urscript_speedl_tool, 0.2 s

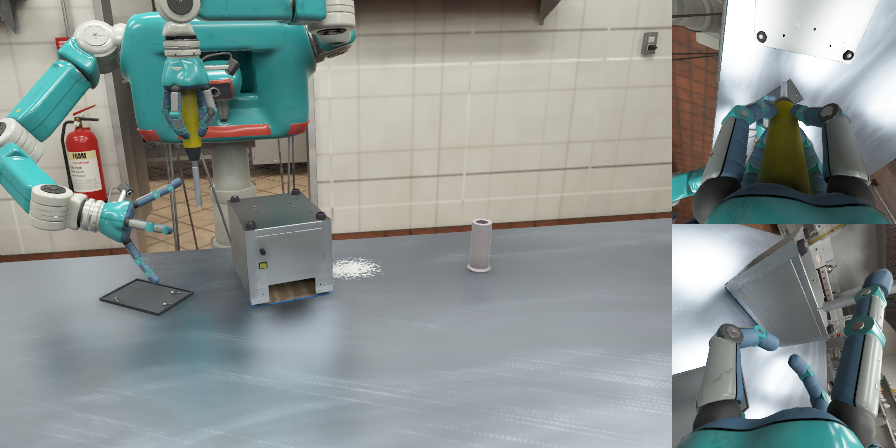R -318 345 961, 95 29 14, 24 -32 -92, 19, tips 0 -16 111, 92 0 112, 0 16 111, -96 0 109. L -264 159 977, 0 100 0, 96 0 -26, 25, tips 0 19 122, 19 0 123, 0 -20 122, -19 0 123. Base. Camera 1229, -1 33 94, 100 2 0

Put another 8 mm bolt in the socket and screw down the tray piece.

speedl(in_tool([-0.115, 0.042, 0.015, 0.66, -1.21, -0.92]), a=5) # right
rq_move(214) # right
set_thumb([0.000, 0.000, 0.000]) # right
set_index([0.000, 0.000, 0.000]) # right
set_middle([0.000, 0.000, 0.000]) # right
set_ring([0.000, 0.000, 0.000]) # right
speedl(in_tool([0.045, 0.183, -0.055, 0.00, 0.00, 0.00]), a=5) # left
rq_move(234) # left
set_thumb([0.000, 0.000, 0.000]) # left
set_index([0.000, 0.000, 0.000]) # left
set_middle([0.000, 0.000, 0.005]) # left
set_ring([0.005, 0.000, 0.000]) # left
set_base([0.000, 0.000, 0.00])
